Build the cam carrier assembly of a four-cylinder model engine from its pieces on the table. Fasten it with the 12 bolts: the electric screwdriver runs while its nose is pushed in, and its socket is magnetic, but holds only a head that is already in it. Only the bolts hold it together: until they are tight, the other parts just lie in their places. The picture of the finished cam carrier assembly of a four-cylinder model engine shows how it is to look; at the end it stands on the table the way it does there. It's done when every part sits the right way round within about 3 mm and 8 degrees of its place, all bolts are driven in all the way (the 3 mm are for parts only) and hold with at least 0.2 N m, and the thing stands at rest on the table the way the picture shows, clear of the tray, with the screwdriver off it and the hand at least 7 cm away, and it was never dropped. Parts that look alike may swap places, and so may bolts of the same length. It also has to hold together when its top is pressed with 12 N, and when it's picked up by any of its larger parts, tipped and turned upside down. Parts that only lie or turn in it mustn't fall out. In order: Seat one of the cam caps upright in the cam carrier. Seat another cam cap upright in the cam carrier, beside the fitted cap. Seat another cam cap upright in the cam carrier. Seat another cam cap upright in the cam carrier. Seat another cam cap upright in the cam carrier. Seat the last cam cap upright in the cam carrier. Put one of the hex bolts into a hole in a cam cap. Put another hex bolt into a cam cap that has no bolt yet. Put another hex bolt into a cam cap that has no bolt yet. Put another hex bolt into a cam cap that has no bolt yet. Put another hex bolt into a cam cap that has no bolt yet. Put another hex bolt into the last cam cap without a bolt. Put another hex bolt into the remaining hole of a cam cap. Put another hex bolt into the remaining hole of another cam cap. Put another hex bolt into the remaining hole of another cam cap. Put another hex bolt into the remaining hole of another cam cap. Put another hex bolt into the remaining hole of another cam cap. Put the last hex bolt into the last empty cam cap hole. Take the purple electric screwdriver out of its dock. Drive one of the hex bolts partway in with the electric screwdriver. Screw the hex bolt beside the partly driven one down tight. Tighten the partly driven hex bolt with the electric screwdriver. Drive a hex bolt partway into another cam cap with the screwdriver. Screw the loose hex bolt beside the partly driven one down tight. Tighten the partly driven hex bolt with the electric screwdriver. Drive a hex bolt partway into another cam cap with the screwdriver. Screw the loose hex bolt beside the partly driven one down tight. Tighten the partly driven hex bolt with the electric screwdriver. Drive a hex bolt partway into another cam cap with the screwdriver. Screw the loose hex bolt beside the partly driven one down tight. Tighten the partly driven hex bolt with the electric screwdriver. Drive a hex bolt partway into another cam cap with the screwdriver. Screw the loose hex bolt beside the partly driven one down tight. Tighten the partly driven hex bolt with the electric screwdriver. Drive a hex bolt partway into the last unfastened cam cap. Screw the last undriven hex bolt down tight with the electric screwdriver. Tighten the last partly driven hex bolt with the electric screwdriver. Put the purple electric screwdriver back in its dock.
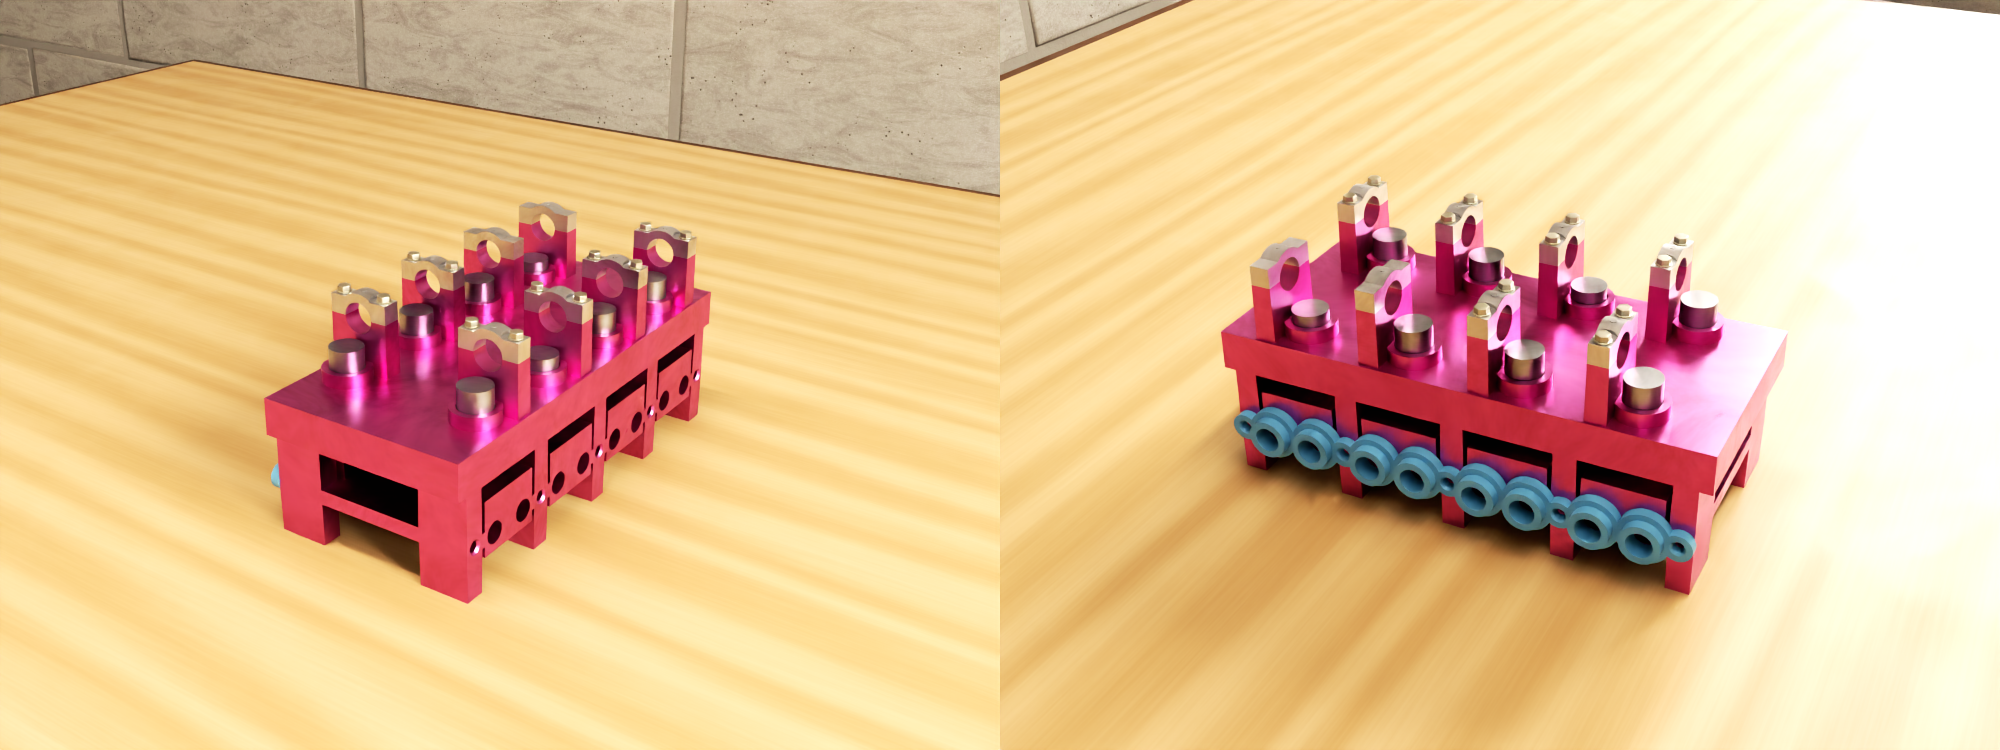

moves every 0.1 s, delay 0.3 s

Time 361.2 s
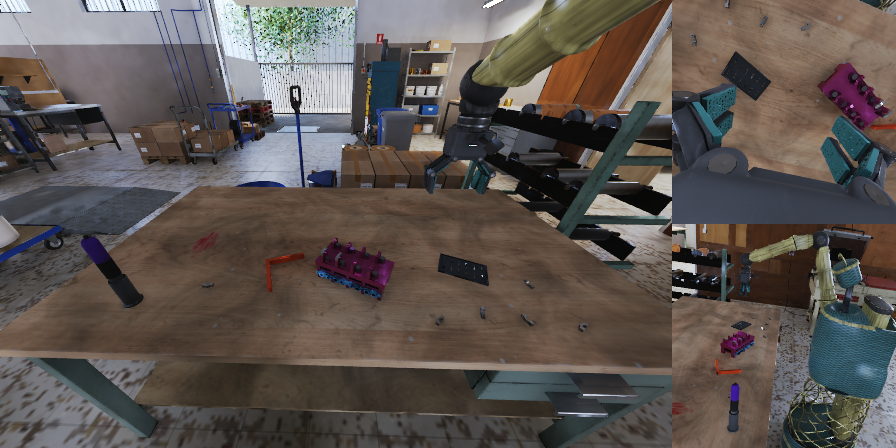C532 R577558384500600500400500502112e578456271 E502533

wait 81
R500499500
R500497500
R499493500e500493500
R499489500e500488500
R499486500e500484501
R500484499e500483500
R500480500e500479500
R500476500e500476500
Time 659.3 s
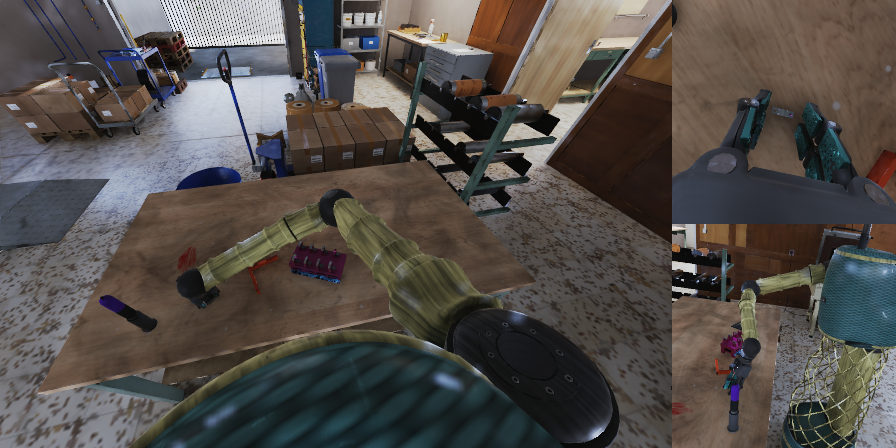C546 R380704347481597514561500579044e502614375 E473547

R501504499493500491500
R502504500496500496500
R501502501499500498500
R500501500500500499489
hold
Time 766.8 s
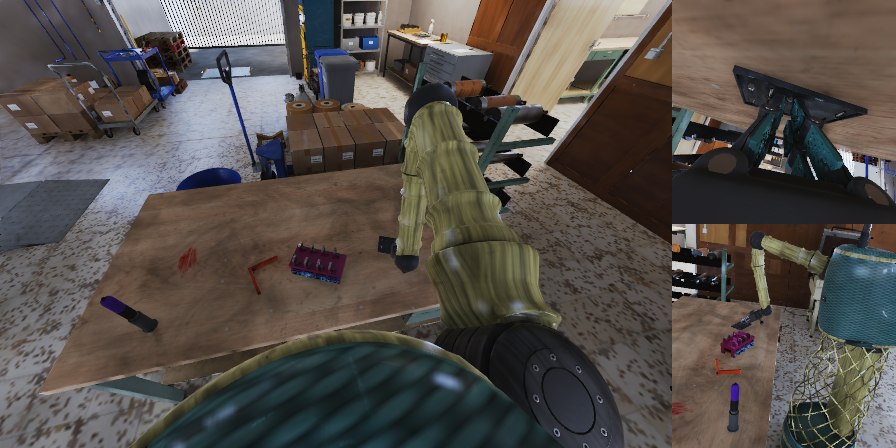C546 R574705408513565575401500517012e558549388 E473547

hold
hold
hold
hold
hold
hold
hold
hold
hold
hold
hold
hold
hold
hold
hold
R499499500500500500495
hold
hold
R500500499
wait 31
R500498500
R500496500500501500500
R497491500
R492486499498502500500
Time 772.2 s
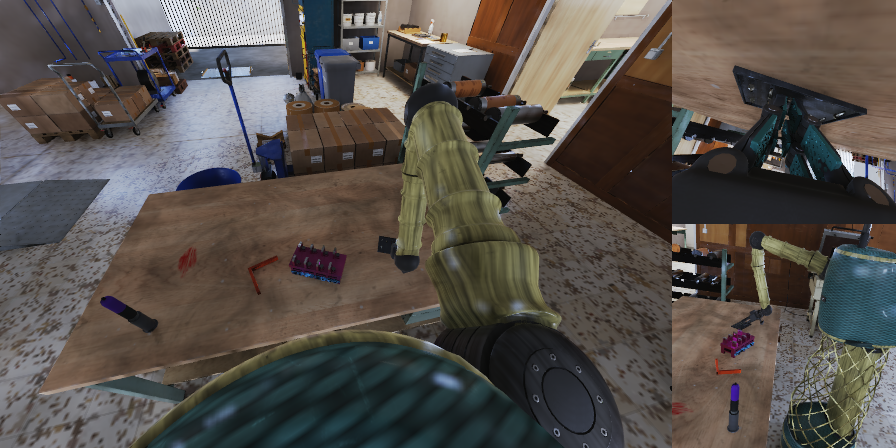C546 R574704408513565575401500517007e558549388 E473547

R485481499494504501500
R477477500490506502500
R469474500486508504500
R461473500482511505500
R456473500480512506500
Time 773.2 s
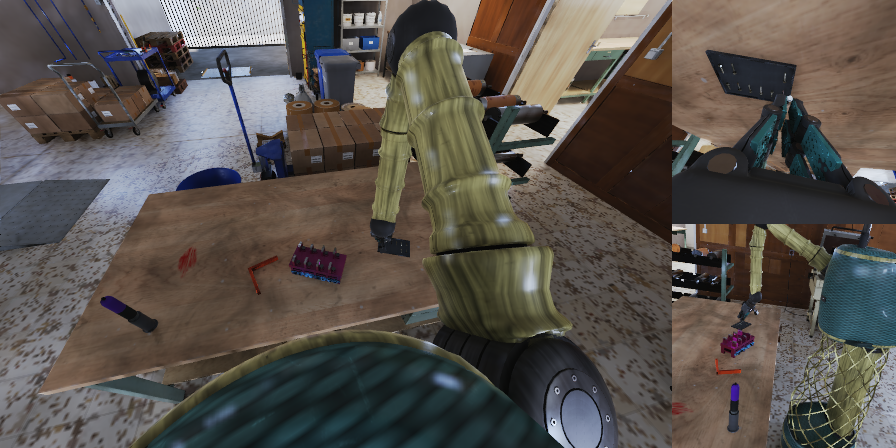C546 R546683408517591537410499543007e532510373 E473547

R456477498482513513500
R456482497482513513500
R456489496482513514500
R454497495483513515500
R454505495484512516500
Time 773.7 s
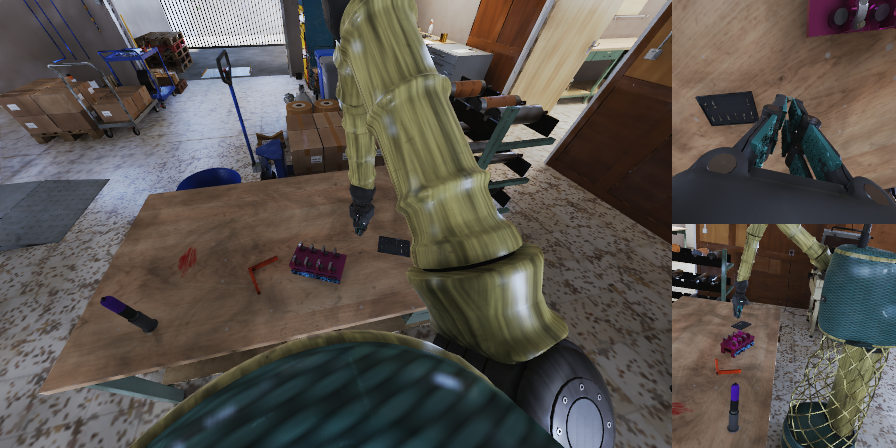C546 R525671407503600506421498562007e508501361 E473547

R452511494485513517500
R455515494487513517500
R461517495489511516500
R469517496491509514500
R477515497494507510500
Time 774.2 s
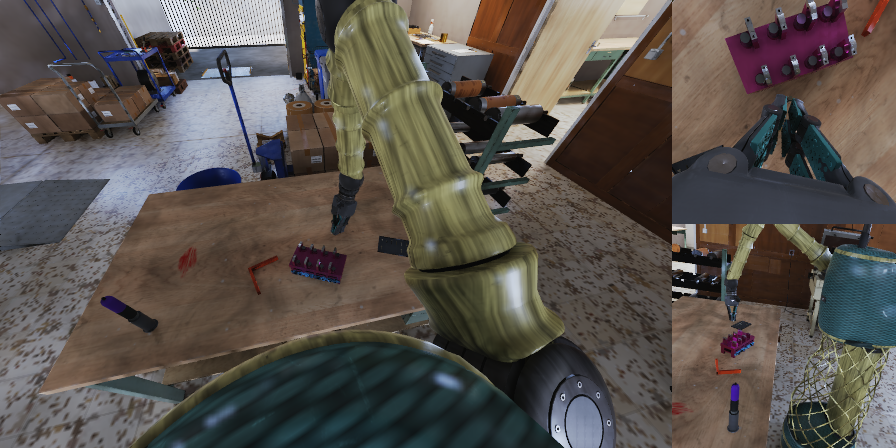C546 R500672404474594480438500579007e514509368 E473547

R485512498496504507500
R492508499
R498505500
R499501500500501501500
R500500500
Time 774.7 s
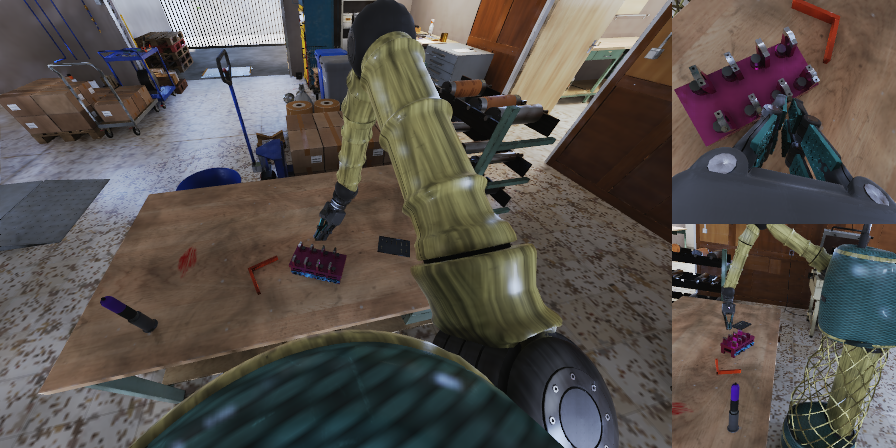C546 R487679402454585473448500586007e524519376 E473547

hold
hold
hold
hold
hold
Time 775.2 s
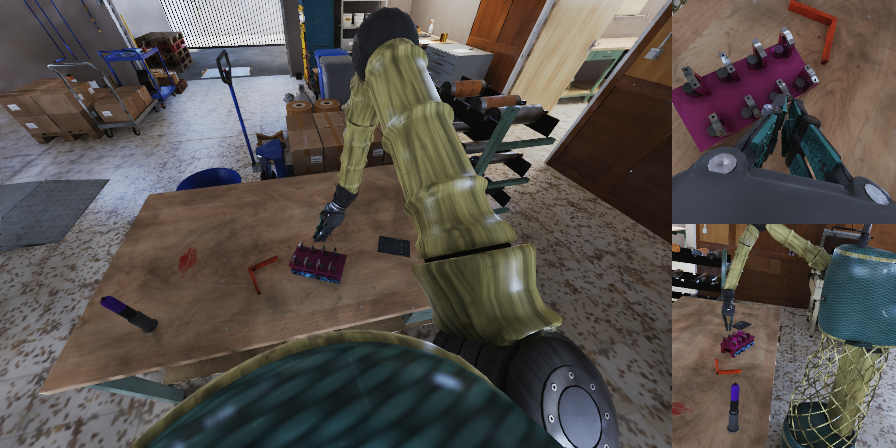C546 R487680402453584473449499586007e525519376 E473547

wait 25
R499500499
R497501498
R496502497
R496503497
R496503497
R496503497
R496503497
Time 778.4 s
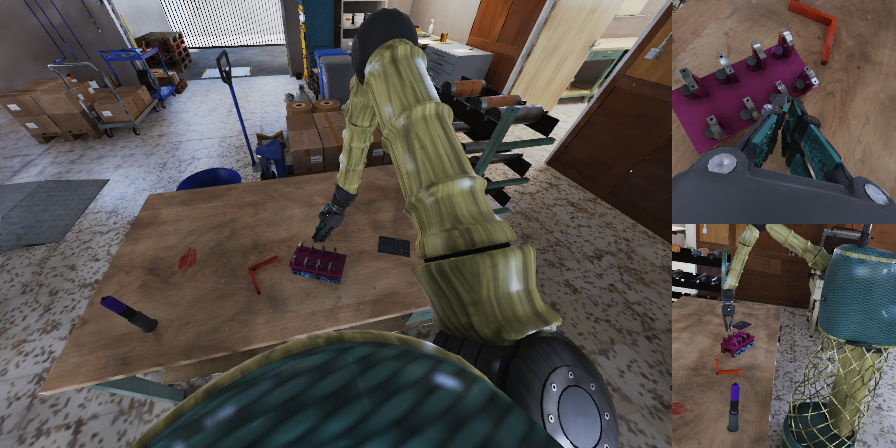C546 R486681402453584473449499586007e524520376 E473547

R497502498
R498501499
R499501499
R500501499
hold
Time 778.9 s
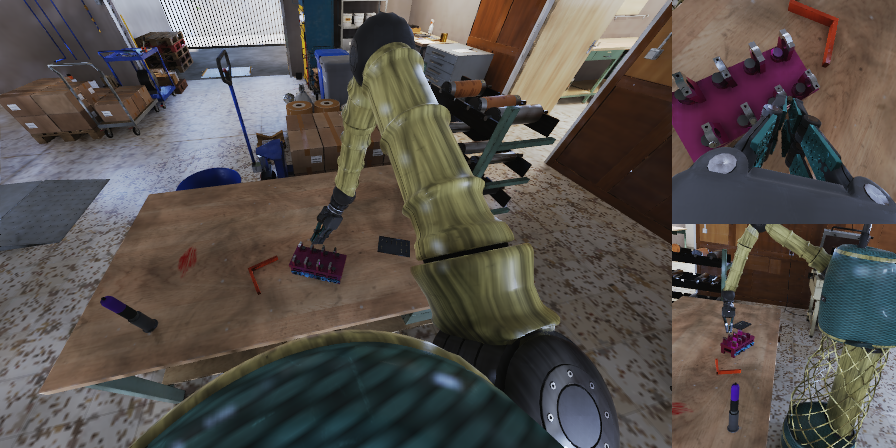C546 R484682401453584473449499586007e524521377 E473547

R500500500
hold
R500500500
R500501500
hold
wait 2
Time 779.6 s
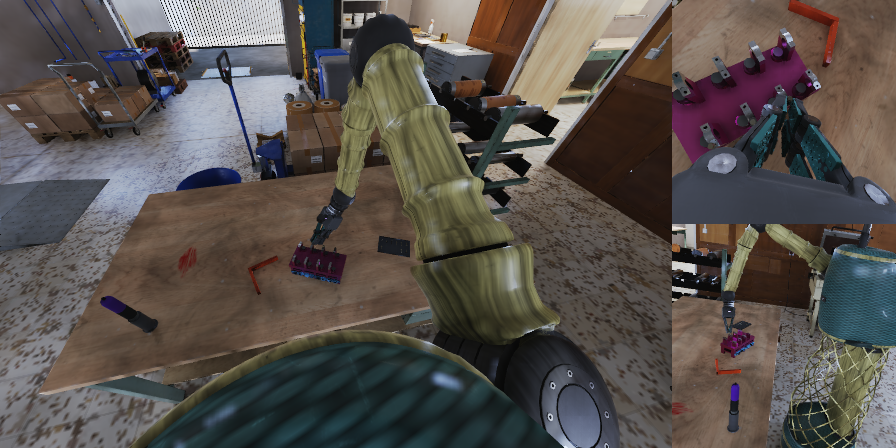C546 R484683401453584473449499586007e524521377 E473547

hold
hold
hold
R500499500
hold
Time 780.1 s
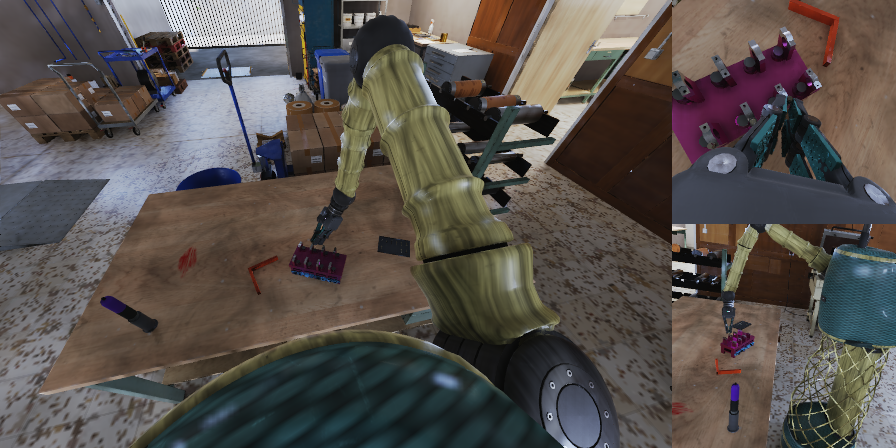C546 R484683401453584473449499586007e524522377 E473547

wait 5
R499500500
R499500500501500500500
R500500501
R500500501
R499500500
hold
R499500499
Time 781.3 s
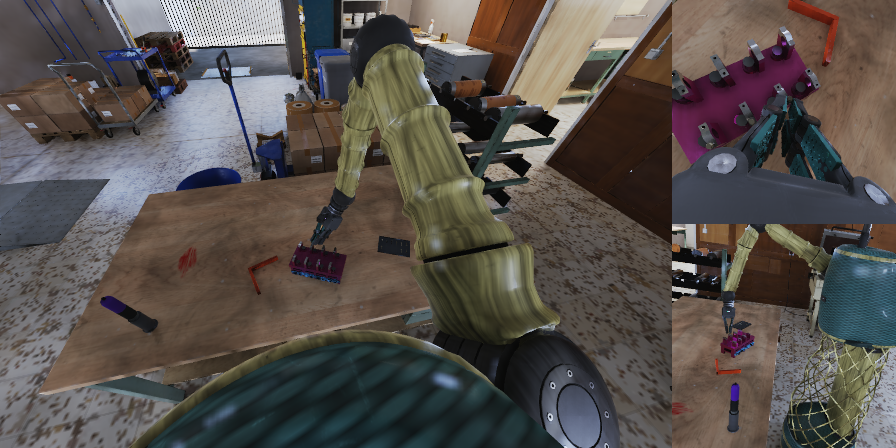C546 R484683401453584474449498586007e524521377 E473547

R500500499
R501500499
R501500500
R500500501
R499499501
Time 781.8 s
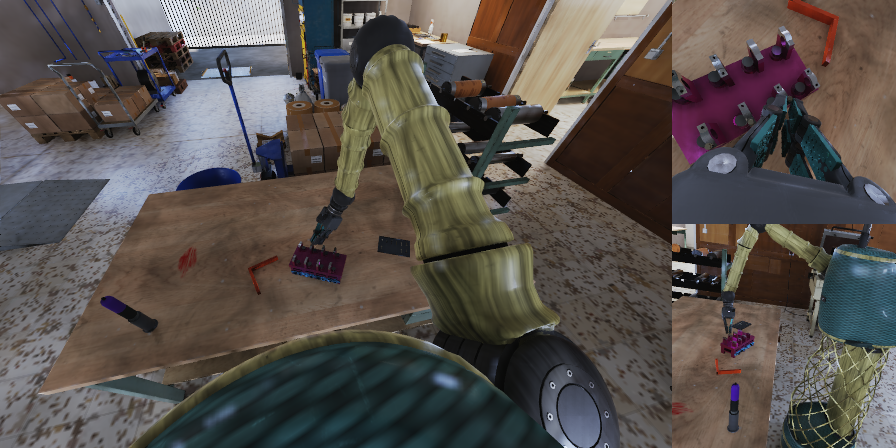C546 R484683401453584474449498586007e524522377 E473547

R498499500
R499499499
R500500498
R501500499
hold
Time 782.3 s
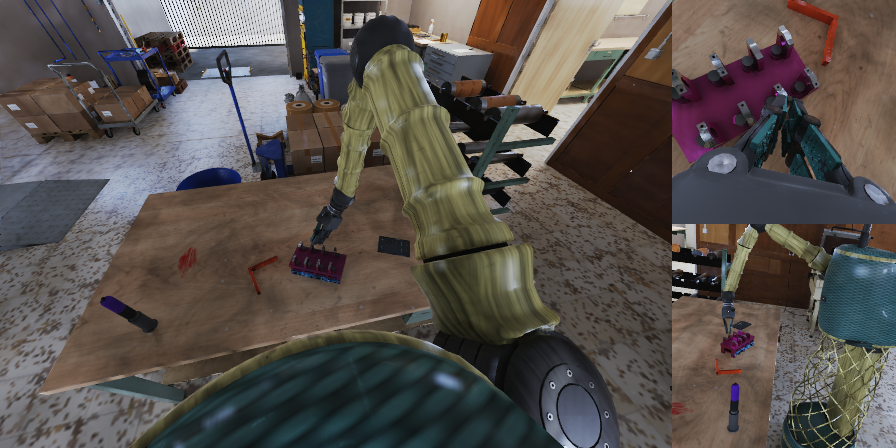C546 R484683401453584474449499586007e524522377 E473547

R500500500
hold
hold
R499501500
hold
R500502499
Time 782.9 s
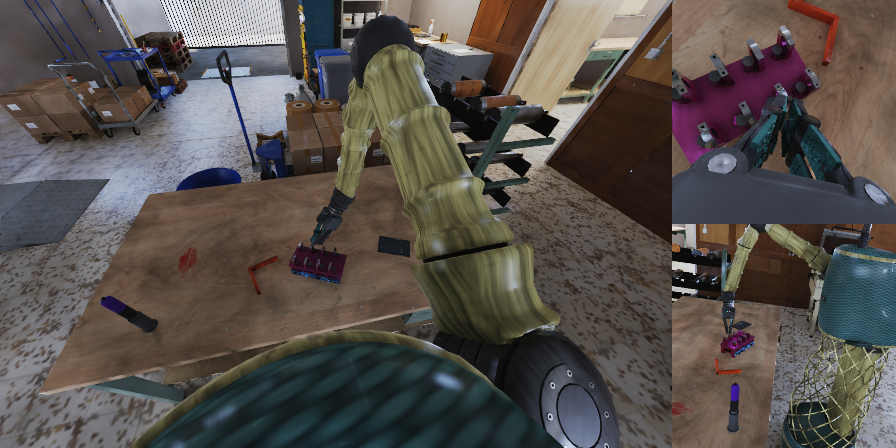C546 R484683401453584474449499586007e524522377 E473547

R500502499
R500502499
R499501499
R499501499
R500501499
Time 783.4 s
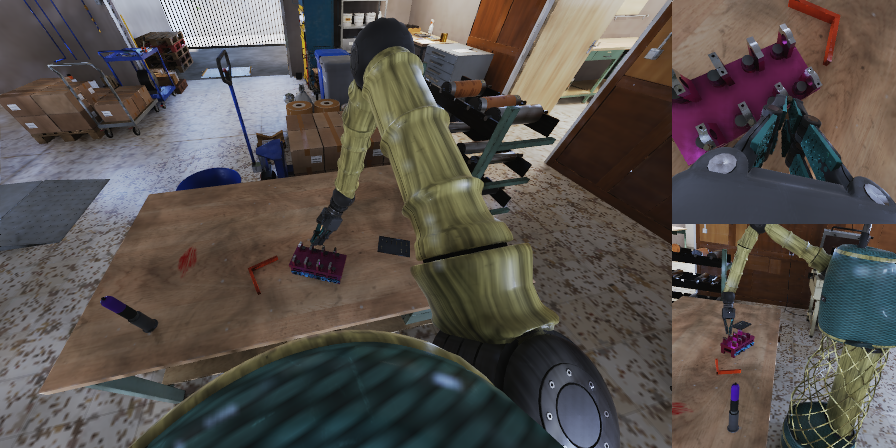C546 R484685401453584474449499586007e524523378 E473547

hold
R500500500
hold
hold
R500501499
